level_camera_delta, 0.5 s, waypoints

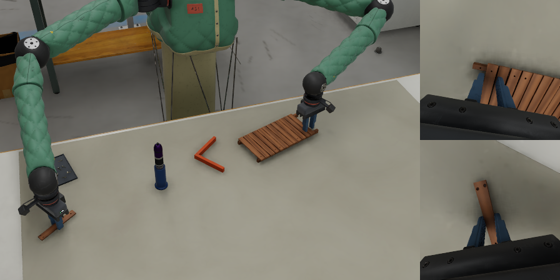R -504 1343 1043, 0 100 0, -78 0 62, 20. L 404 1320 1515, 3 100 -4, -83 0 -56, 25. Base. Camera 1357, 0 68 74, 100 -1 0

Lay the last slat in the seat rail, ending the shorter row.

R520410510506521486495 L480410480492506524511 B500499500
